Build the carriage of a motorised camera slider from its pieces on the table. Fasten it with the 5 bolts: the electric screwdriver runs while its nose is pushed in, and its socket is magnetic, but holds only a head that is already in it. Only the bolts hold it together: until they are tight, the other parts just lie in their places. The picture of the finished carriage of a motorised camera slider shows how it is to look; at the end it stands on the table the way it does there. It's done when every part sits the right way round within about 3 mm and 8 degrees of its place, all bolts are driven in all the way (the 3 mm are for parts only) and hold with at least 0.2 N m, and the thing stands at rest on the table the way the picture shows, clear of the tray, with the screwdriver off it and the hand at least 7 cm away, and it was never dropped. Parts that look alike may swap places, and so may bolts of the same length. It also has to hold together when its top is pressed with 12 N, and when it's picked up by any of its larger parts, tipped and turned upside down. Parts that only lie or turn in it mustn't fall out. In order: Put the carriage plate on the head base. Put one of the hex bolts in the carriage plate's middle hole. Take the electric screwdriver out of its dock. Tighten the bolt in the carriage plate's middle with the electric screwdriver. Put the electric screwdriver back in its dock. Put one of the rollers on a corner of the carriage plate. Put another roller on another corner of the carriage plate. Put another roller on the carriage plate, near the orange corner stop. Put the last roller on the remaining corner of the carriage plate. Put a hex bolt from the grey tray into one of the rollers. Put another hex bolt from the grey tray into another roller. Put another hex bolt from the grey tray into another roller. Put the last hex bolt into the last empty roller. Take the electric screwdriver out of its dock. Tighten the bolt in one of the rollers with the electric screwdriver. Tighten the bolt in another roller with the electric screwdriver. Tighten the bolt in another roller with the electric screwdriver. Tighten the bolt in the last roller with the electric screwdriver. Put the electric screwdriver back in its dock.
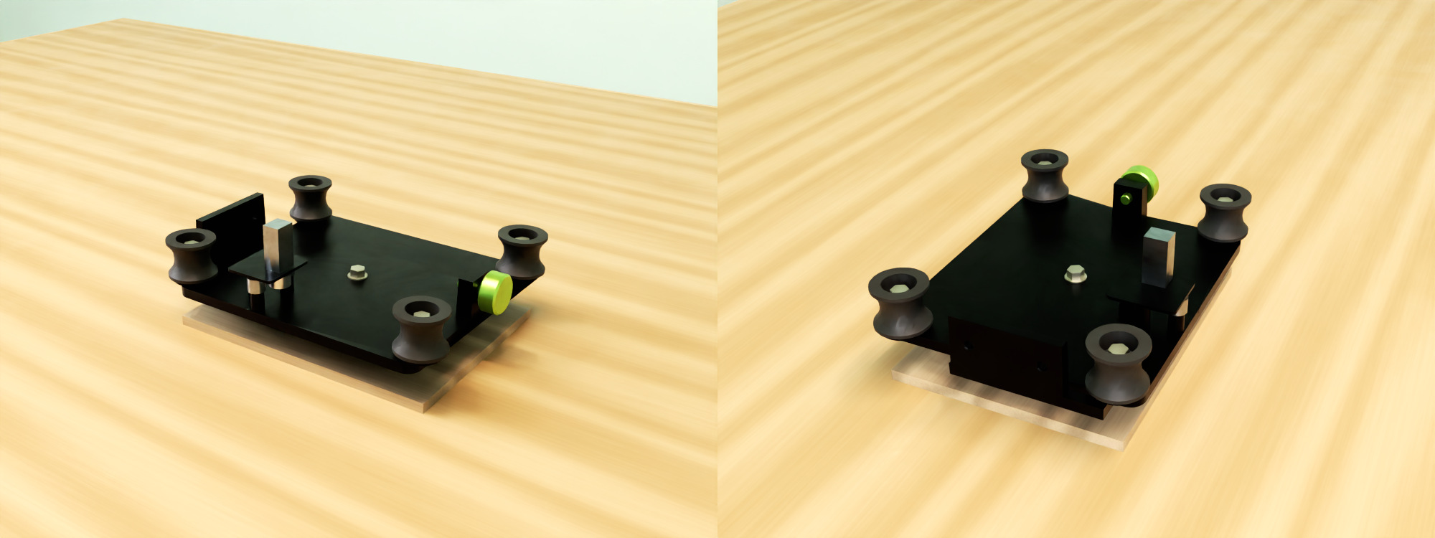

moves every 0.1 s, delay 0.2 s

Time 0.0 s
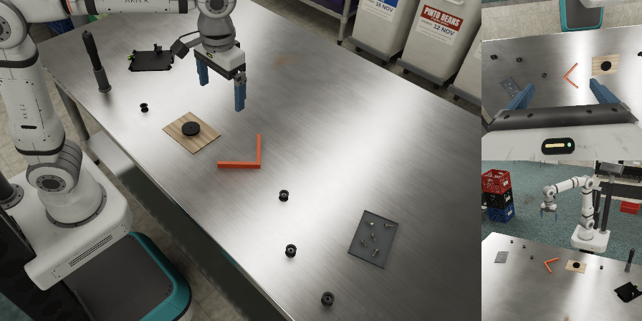C549 R493642416500600500434500575110e401585405

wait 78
R500501500500501500500
R497506504499506501500
R494513510498513503500
R490521517497521504500
R486527521496528505500
R483530524494532504500
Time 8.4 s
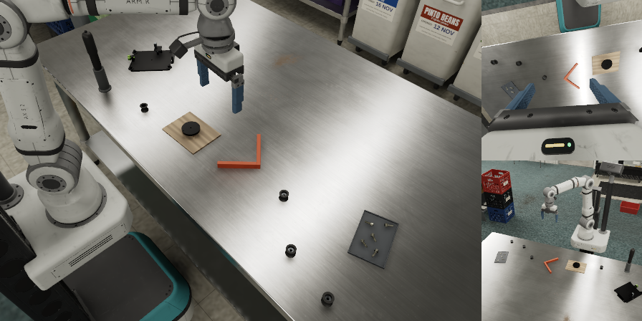C549 R492644418499600499441500581110e401585406

R482530525492533504500
R482531526491533503500
R482532526491533502500
R482533526490533501500
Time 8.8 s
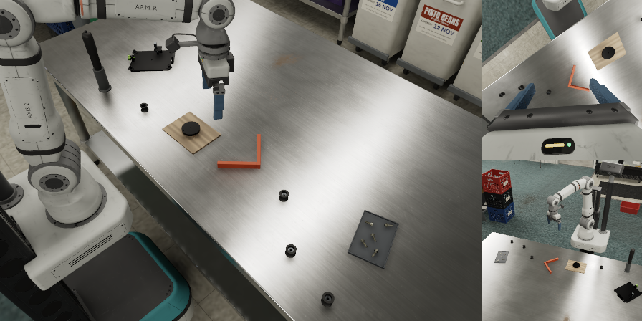C549 R485658429489599492486507599110e403585408

R482533525489532500500
R482533523488532499500
R482532523487532497500
R484533524487531496500
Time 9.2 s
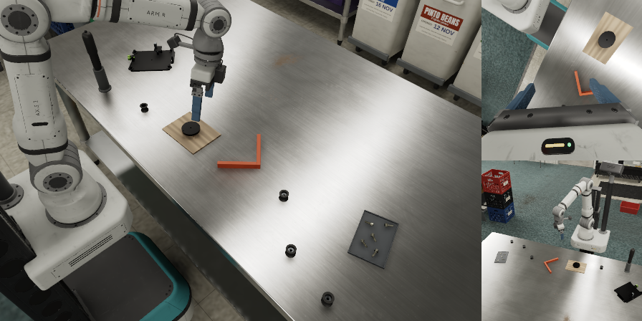C549 R478670438483597484527520594110e407586412

R484534526486531495500
R484535526486531493500
R482536526485530492500
R482535526485529491500
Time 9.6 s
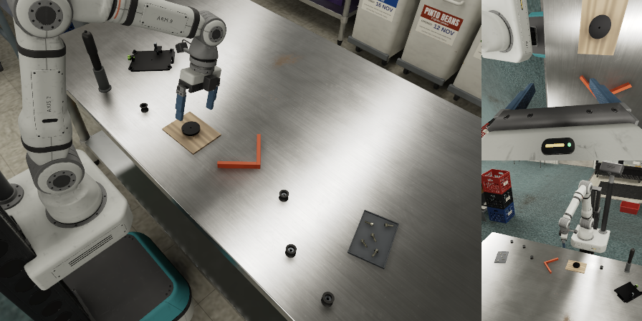C549 R471684448478594474566534567110e414588419

R484533527485529489500
R484532526485528487500
R485533525485527486500
R486535522485527485500
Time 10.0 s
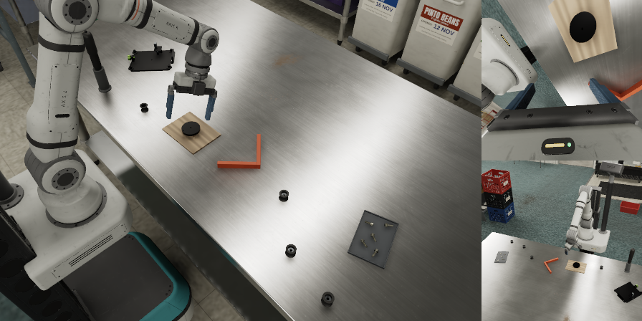C549 R464701461476589461592533519110e422595435

R488536518485526484500
R491534512487522485500
R495530507489518487500
R499524502494511491500
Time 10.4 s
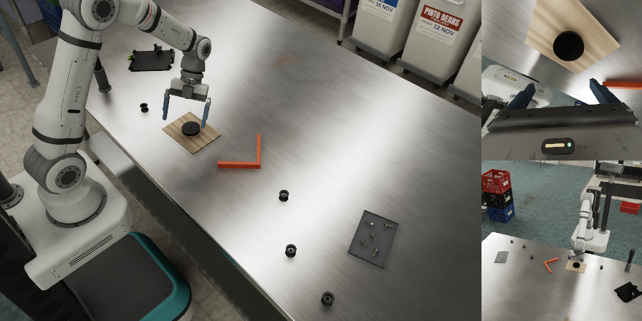C549 R459714469478584451597515482110e426601446

R500519500
R499511499
hold
R500500500
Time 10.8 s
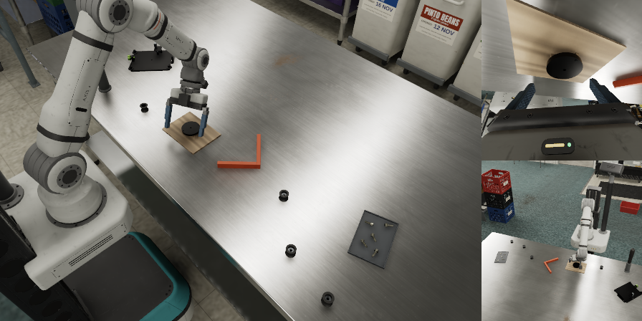C549 R457725470479582446593500464110e430608454

hold
hold
hold
hold
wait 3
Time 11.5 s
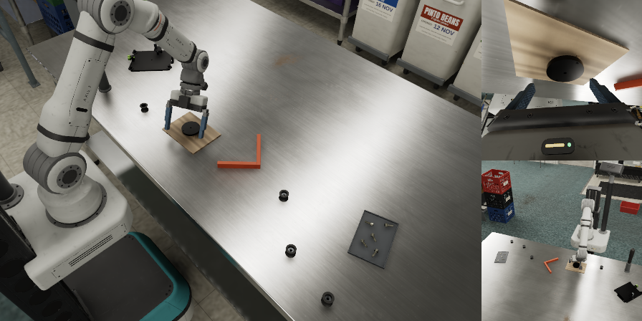C549 R457726470480582446594500465110e430608454

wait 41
R500494500500500500460
R501483500500500500460
R498474507503499499460
R493470520506497497500
R487475534507496496500
R484485545507496497500
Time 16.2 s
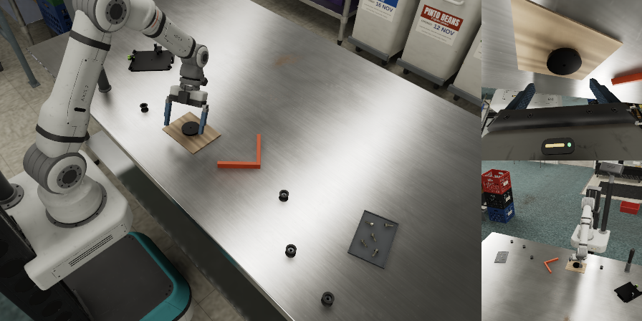C549 R457720472480583447594500465110e427605452

R483494551507496497500
R482497553508496498460
R483497553508496498460
R484497553508496498460
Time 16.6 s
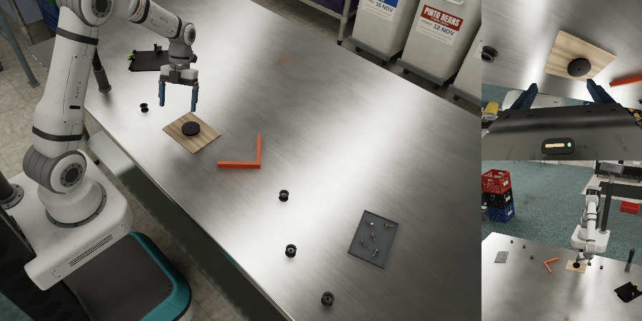C549 R451712492489589456596498471090e419603455

R483498553508496498460
R483498552508496498465
R483499551508496498500
R483500552509496499500
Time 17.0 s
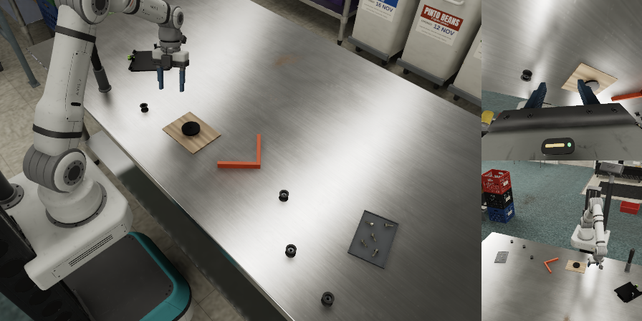C549 R444711514494594466597498477054e414608463

R483499552509496499500
R485498552509496499500
R485497552508496499500
R484497552508496499500
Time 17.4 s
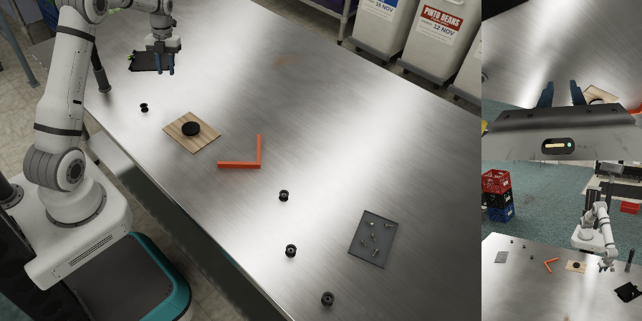C549 R437710536498597476598498483032e411614472

R483497552509496499500
R483497551509496500500
R484497552509495500500
R483498554509495500500
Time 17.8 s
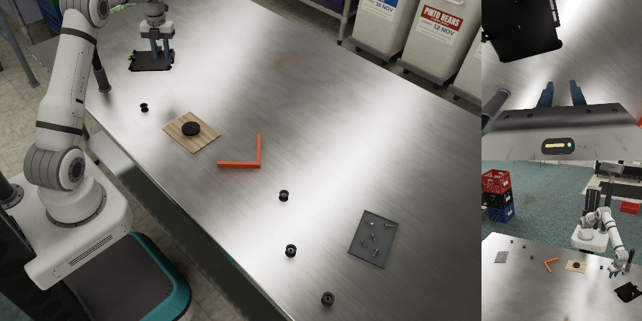C549 R432709555500599486599498488032e409620479

R482497554509495500500
R482496553508495501500
R485502547508495501500
R488515538509495501500
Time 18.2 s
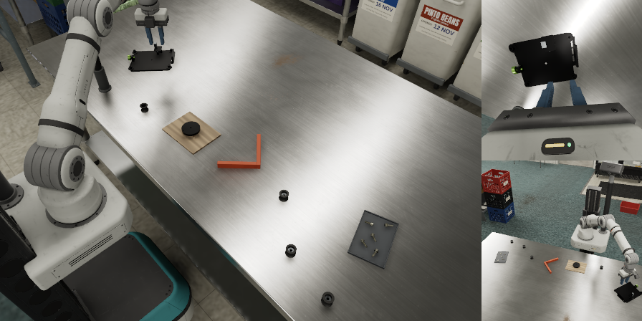C549 R425708578501600498600499495032e406634489

R491521525508496501500
R496521512505498500500
R500516504503499500500
hold
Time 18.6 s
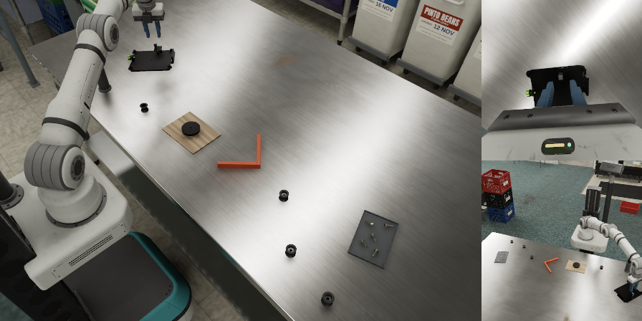C549 R419712594500600509600500501032e404649497

hold
hold
hold
hold
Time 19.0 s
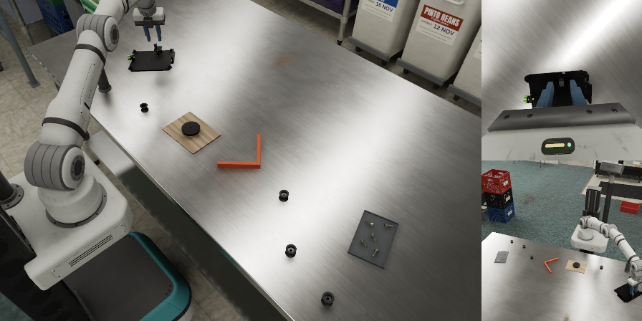C549 R419716595500599512600500502032e404649497

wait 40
R499505499
R499512499
R499516499
R499516499
R499512500
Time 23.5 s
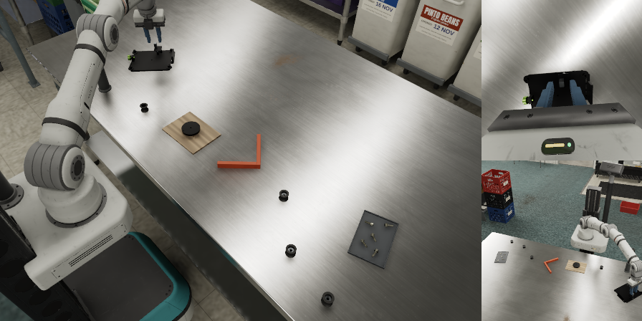C549 R419718595500599512600500502032e404649497

R500509500
R500505500
hold
hold
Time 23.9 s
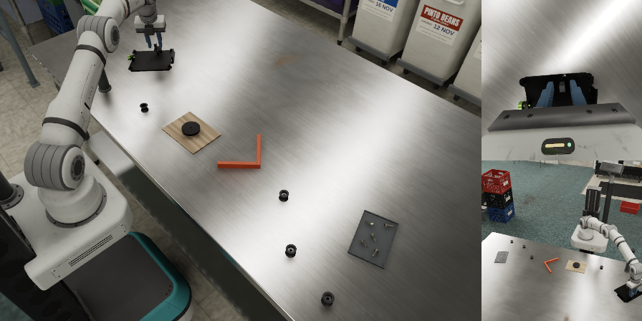C549 R419724595500599512600500502032e404650497

R500499500500500500468
hold
hold
R500500500
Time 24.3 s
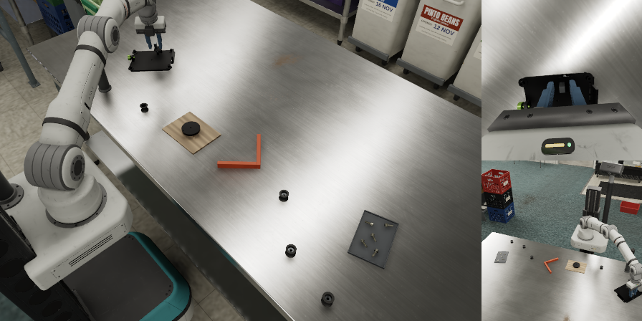C549 R419725595500599512600500502022e404650497

hold
hold
hold
hold
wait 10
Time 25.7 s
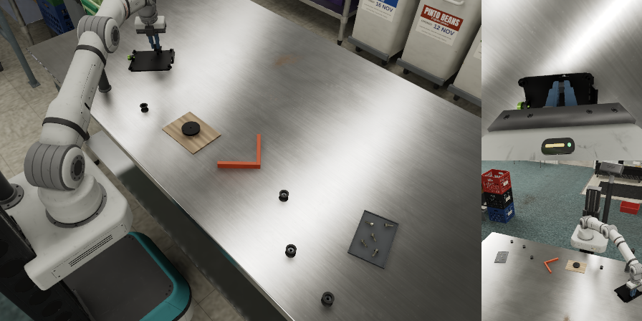C549 R419725595500599512600500502010e404650497

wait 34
R500498500
R500489500
R500477500500498500500
R502464496499491499500
R505462488498483498500
R511472473497475497500
R516484458496471497500
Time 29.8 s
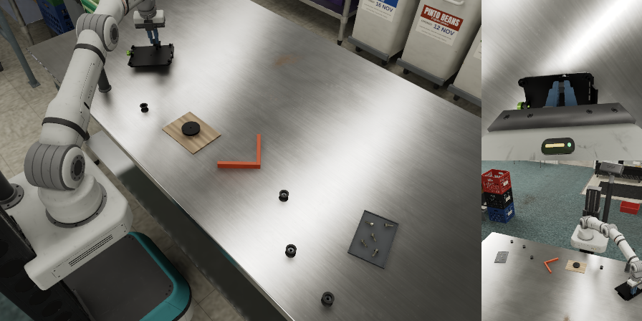C549 R419715594500599511599499511010e404645495

R519493448496470498500
R520497446496471499500
R520499446496472499500
R520500447496472499500
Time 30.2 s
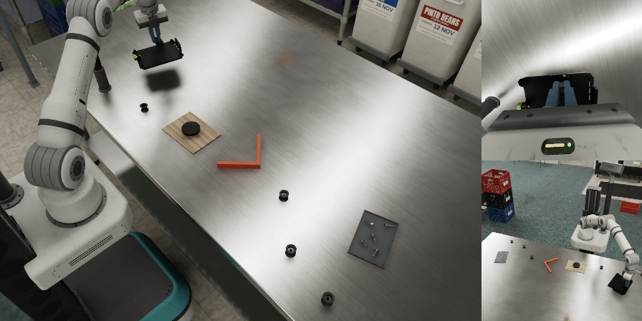C549 R425709579500600508589496546010e406629486

R520499447496471499500
R521498446496471500500
R521498446496471500500
R522499447496472500500
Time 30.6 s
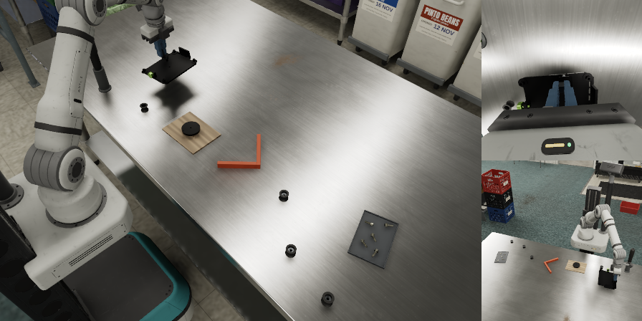C549 R433710557499600504562497578010e409614472

R521499448497472501500
R519499449497471502500
R519499448497471502500
R519498448498471502500
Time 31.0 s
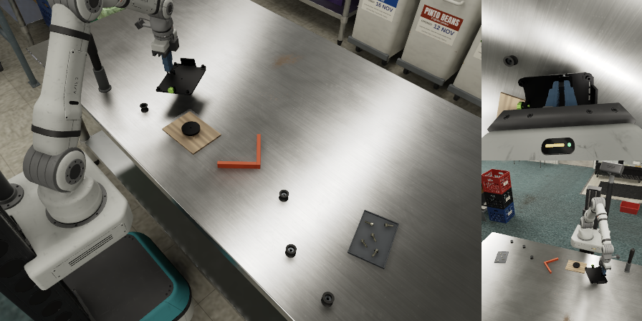C549 R443710532497600499520501598010e413603457

R519498448498471502500
R519498448498472502500
R519499448498472503500
R518499448499472503500
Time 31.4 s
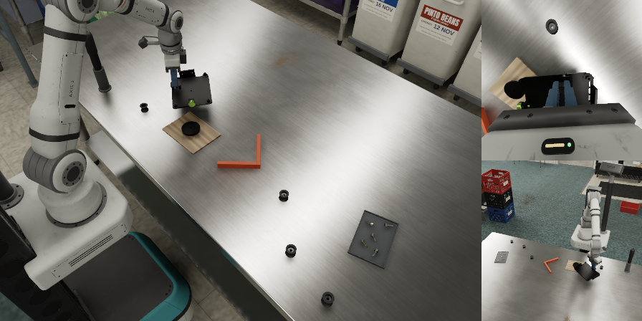C549 R449710512494600496482503598010e414598448

R518498452500473503500
R516497458500477503500
R513497468500483502500
R508497479500489501500
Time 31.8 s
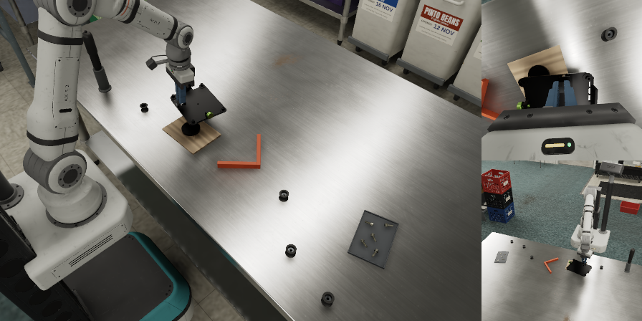C549 R456710491492599493445501583010e416594438

R504498490500494500500
hold
hold
hold
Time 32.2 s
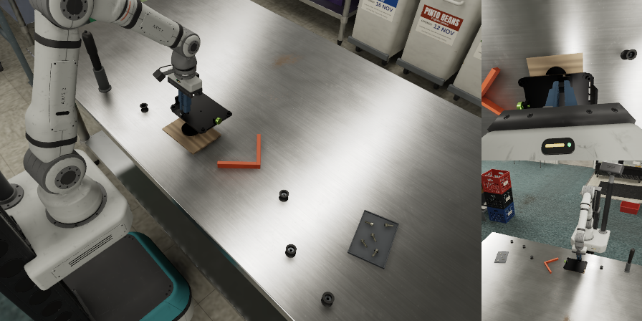C549 R460710481490599492431499572010e416592433

hold
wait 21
R497500497
R491502491
R485504486
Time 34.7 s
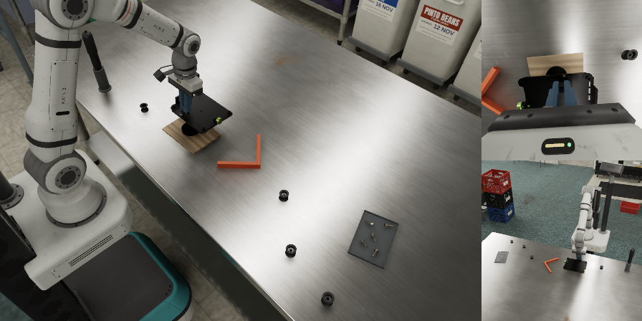C549 R460710481490599491431499572010e416592433

R482505483500500499500
R483507484
R487508487
R492509492
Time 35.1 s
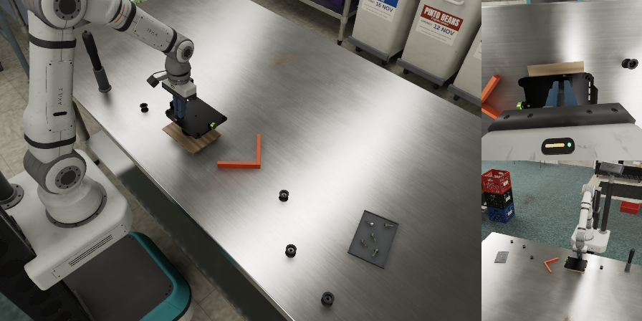C549 R454712475491599491430500572010e412590430

R496510496
R499508499
R500503500
R500499500
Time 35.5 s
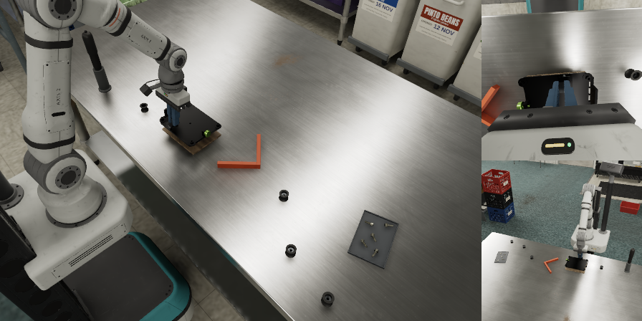C549 R451717472491599491431500572010e413591431

hold
hold
hold
hold
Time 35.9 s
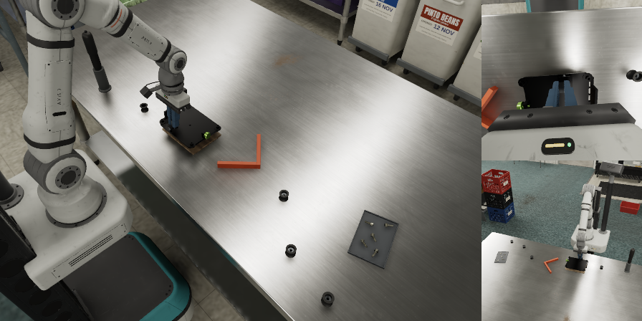C549 R451717472491599491431500572010e413591431

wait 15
R501499500
R501500500
R501501500
hold
R500500500
R500500500
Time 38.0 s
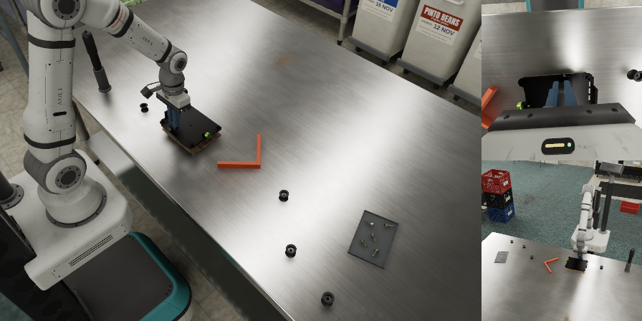C549 R451718473491599491431500572010e414591431

R500501500
hold
R500500500
R500501501
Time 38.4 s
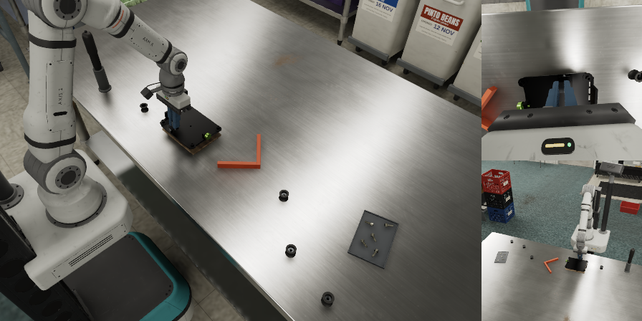C549 R451718473491599491431500572010e414591432

hold
R500498500
hold
hold
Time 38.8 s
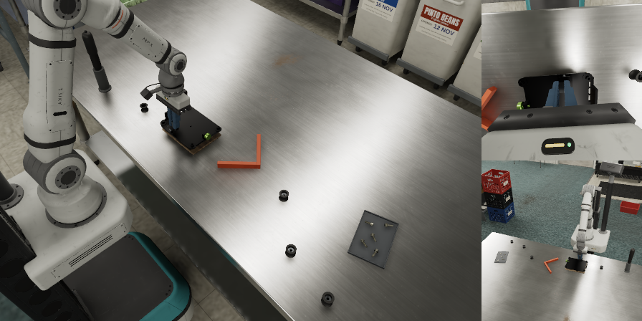C549 R451719473492599491431500572010e414591432

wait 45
R501499500
R500500500501500499523
R500501500500500500500
hold
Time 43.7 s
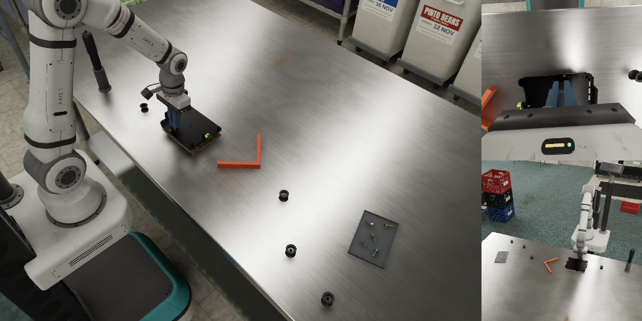C549 R451719473491599492431500572010e414591431

hold
hold
hold
hold
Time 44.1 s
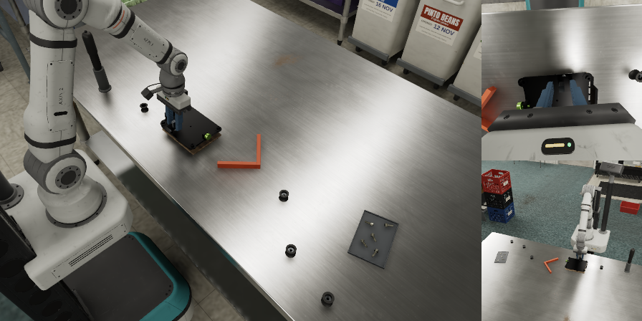C549 R451719473491599491431500572033e414591432

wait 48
R500495500e500495500
R500487500e500487500
R500479500e500479500
R500474500e500474500
R500472500e501471501
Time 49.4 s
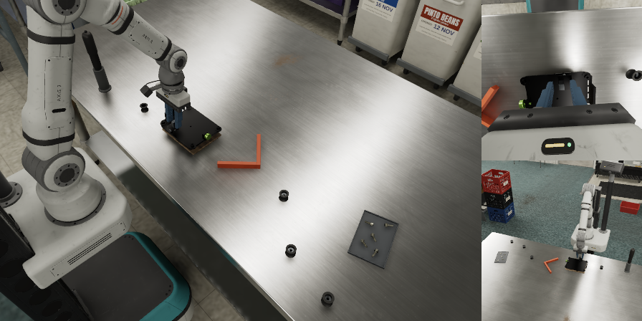C549 R451715473491599491431500572033e414589432

R500471500e501469501
R500473500e502470502
R500479500e503474503
R500487500e504481504
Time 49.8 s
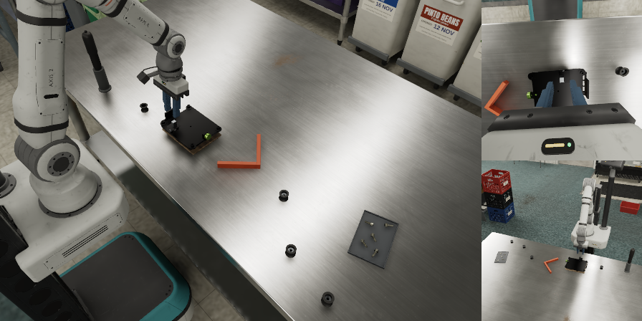C549 R451703473491599491431500572033e413578431

hold
hold
hold
R500499500
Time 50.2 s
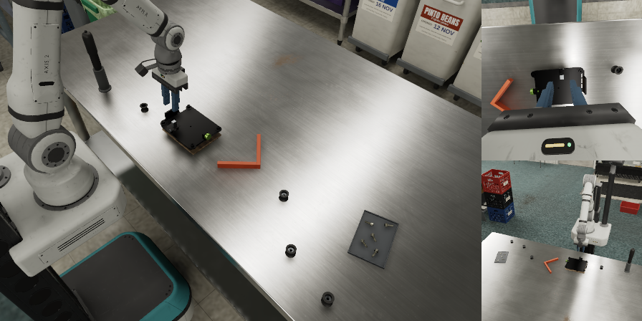C549 R451699473491599491431500572033e414571432

hold
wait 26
B496500500
B485500500
B471500500
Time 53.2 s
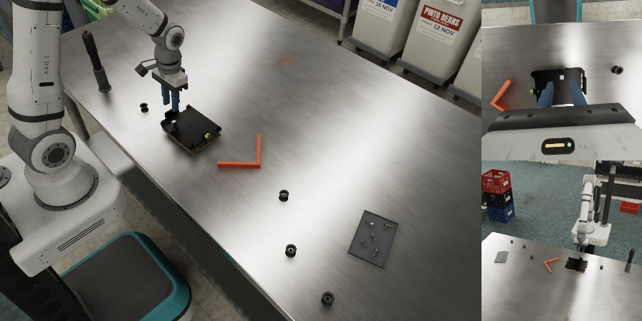C549 R451699473491599491431500572033e414571431

B462500500
B460500500
B464500500
B474500500
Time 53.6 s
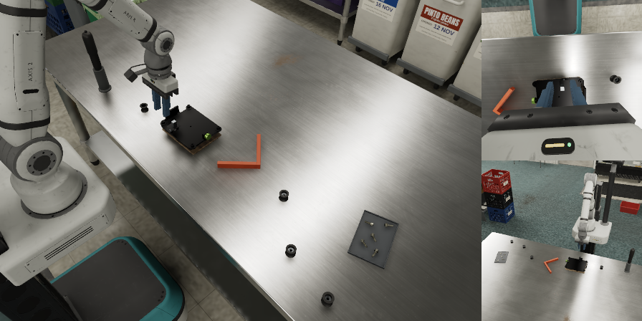C549 R443699466491599491431500572033e406571425

B488500499
R502501500 B497500496
R504501498500501500500 B499500489
R505499494500502500500 B499500480
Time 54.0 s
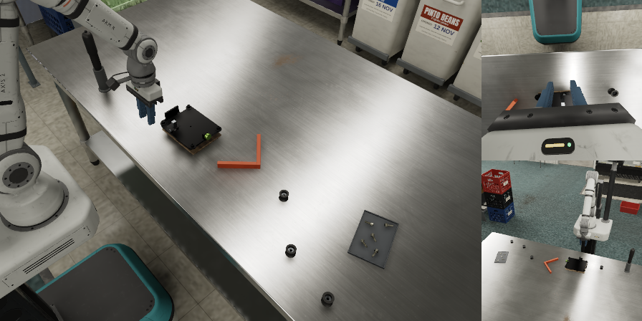C549 R435699458491599491431500572033e399571418

R508499491500503500500 B500500470
R512501490500504500500 B501499460
R513501488500505500500 B501500450
R512500487500505500500 B500499441
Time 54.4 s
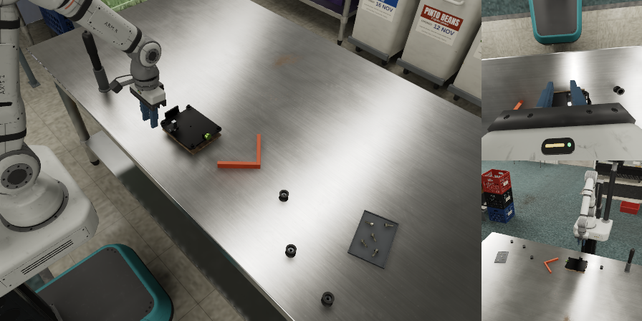C549 R440699453490599492436500577033e401571415

R511499486500504500500 B500498432
R510500486500504500500 B500498423
R510500485500504500500 B500498414
R508500485500504500500 B500497407
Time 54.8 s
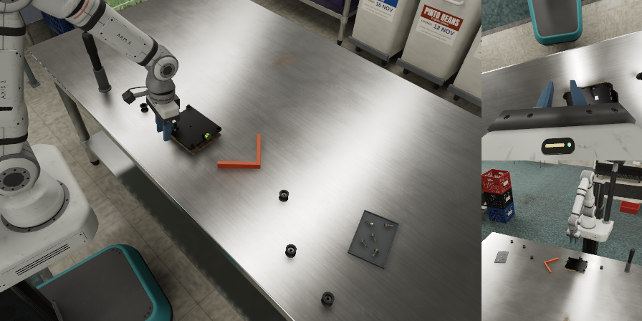C549 R451699440489599494448500586033e405571410

R507500486500504499500 B500495402
R506501488500503500500 B500495396
R503499488499503500500 B500494388
R502499487500503500500 B503491389
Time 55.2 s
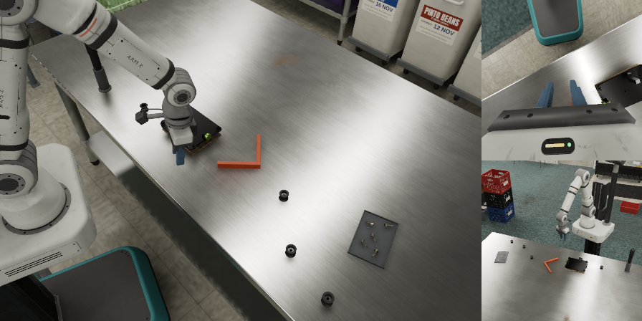C549 R464699414488599497473499596033e411571396

R506502489500502500500 B502492389
B499494386
R497497499 B502488389
R503501493 B502487388
